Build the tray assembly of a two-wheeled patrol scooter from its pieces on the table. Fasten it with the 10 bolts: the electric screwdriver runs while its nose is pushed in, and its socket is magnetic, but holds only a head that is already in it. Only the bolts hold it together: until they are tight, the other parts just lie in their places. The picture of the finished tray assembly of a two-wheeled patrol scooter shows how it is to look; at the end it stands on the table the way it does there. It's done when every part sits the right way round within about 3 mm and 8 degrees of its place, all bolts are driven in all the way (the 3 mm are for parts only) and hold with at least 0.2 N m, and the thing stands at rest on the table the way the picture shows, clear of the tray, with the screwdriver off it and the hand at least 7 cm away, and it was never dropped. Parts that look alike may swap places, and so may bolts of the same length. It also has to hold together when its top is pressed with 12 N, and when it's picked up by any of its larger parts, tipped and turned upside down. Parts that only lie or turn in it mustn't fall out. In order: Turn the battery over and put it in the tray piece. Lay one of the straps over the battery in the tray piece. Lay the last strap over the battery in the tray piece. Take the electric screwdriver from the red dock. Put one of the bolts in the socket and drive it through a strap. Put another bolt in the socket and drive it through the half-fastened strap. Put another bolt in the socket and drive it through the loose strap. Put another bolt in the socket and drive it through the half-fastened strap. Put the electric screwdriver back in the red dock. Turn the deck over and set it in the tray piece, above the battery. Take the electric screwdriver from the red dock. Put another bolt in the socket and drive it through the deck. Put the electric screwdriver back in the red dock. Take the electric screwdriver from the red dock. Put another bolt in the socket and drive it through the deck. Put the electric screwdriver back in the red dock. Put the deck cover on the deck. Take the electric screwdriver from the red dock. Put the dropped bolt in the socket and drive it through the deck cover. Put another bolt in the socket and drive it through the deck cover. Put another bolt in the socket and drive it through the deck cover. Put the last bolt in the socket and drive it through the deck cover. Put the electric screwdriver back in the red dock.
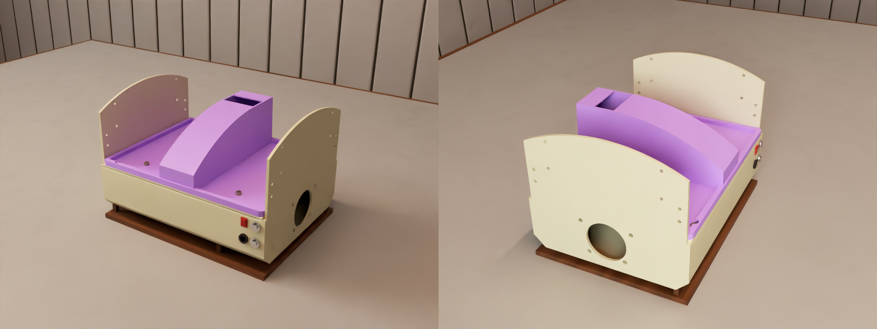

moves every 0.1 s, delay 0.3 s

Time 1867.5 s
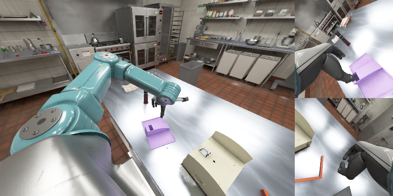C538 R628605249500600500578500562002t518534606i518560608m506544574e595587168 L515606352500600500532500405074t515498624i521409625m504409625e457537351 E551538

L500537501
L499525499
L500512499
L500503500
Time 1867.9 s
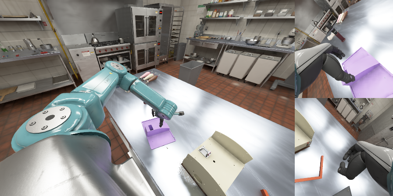C538 R628605249500600500578500562002t518534606i518560608m506544574e595587168 L516628353499600500532500405074t515498624i521409625m504409625e463547351 E551538

hold
hold
hold
hold
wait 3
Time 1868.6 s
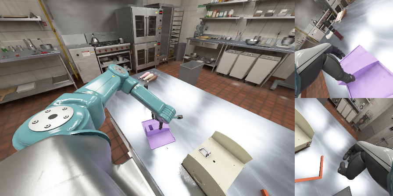C538 R628605249500600500578500562002t518534606i518560608m506544574e595587168 L516632353499600500532500405074t515498624i521409625m504409625e464550351 E551538

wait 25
L500504500
L501513500
L501522499
L500526499
L499525500e507510498
L499519500
L499511500
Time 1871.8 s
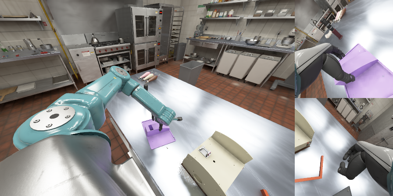C538 R628605249500600500578500562002t518534606i518560608m506544574e595587168 L516637353499600500532500405074t515498624i521409625m504409625e466553351 E551538

L499505500
hold
hold
hold
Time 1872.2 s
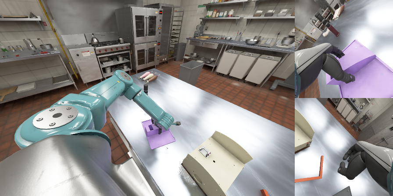C538 R628605249500600500578500562002t518534606i518560608m506544574e595587168 L516646353499600500532500405074t515498624i521409625m504409625e468557350 E551538

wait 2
Lt500495500i500504500m500504500
Lt500494500i500505500m500505500
Li500505500m500505500
Lt500495500i500505500m500505500
Lt500495500i500505500m500505500
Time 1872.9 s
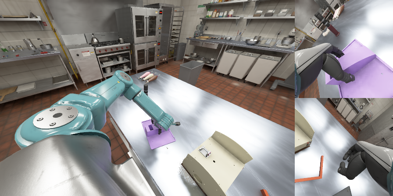C538 R628605249500600500578500562002t518534606i518560608m506544574e595587168 L515646353499600500532500405069t515495624i521411625m504411625e468557350 E551538

Lt500495500i500505500m500505500
Lt500496500i500505500m500505500
Lt500496500i500505500m500505500
Lt500496500i500505500m500505500
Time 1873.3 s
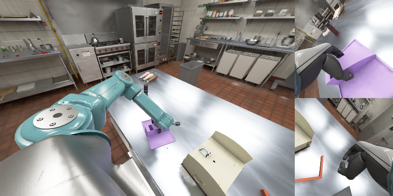C538 R628605249500600500578500562002t518534606i518560608m506544574e595587168 L515646353499600500532500405057t515489624i521418625m505417625e468557350 E551538

Lt500496500i500505500m500505500
Lt500501500i500505500m499505500
Li501500500m499505500
Lt500494500i500504500m500501500
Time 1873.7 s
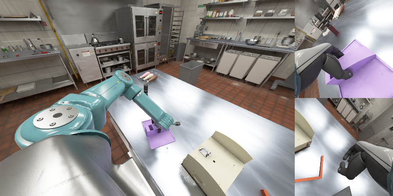C538 R628605249500600500578500562002t518534606i518560608m506544574e595587168 L515646353499600500532500405046t515485624i521424625m505423625e468557350 E551538

Lt501483498i500509498m500503499
Lt502475495i499515497m500506498
Lt502476495i500515497m500508498
Lt502477494i500516496m500509498
hold
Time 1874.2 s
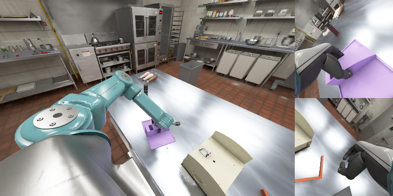C538 R628605249500600500578500562003t518534606i518560608m506544574e595587168 L515646353499600500532500405040t515482624i521428625m504427625e468557350 E551538

Li499516496
hold
hold
Lm501508498
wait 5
L501498500
L501491500
L500484500
L500481500
L501482500
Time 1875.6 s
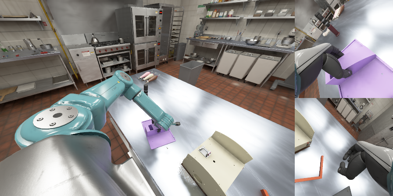C538 R628605249500600500578500562003t518534606i518560608m506544574e595587168 L516646353499600500532500405038t515481624i521428625m504428625e468557350 E551538

L500489500
hold
hold
hold
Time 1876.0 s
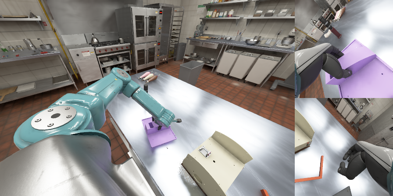C538 R628605249500600500578500562003t518534606i518560608m506544574e595587168 L516639353500600500532500405038t515481624i521428625m504428625e466554351 E551538

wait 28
Lt502477495
hold
hold
hold
hold
hold
hold
hold
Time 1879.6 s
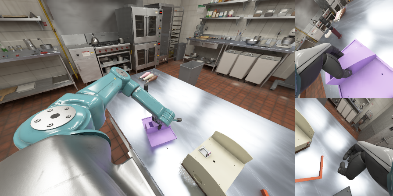C538 R628605249500600500578500562003t518534606i518560608m506544574e595587168 L516638353499600500532500405038t515481624i521428625m504428625e466553351 E551538

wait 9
E494502
E473508
E441516
Lm500508497 E408525
E383532
E372535
Lt502476494m500508498 E376534
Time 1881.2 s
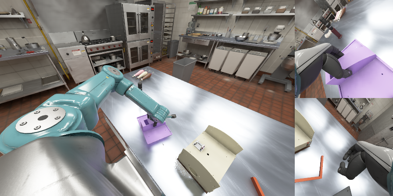C540 R625604262500600500572500570003t518534606i518560608m506544574e601586179 L503637354499600500541500409038t515481624i521428625m504428625e453553347 E545540

E395528
E427519
hold
hold
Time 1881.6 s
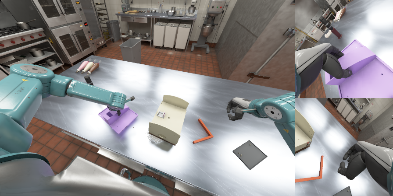C548 R591601323500600500527500596003t518534606i518560608m506544574e612584239 L440634341499600500582500442038t515481624i521429625m504428625e400550310 E515548

hold
hold
hold
hold
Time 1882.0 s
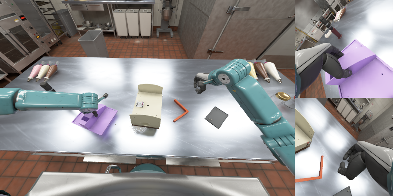C552 R566600344500600500502500600003t518534606i518560608m506544574e607582267 L414633324500600500593500464038t515481624i521429625m504428625e384549284 E501552

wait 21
L500499500
L502491500500501500500
L504479500500502500500e497488499
L506465500500503500500
L508454501500504500500
L511451502500505500500
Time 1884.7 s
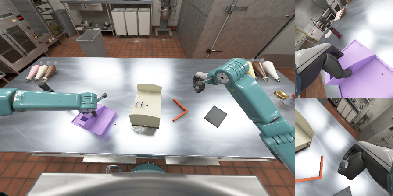C552 R565600344500600500502500600003t518534606i518560608m506544574e607582268 L414632323500600500593500464038t515481624i521429625m504428625e383548283 E501552

L513453503500506500500e499477500
L516458503500507500500
L519463503500508500500
L524472503500511500500
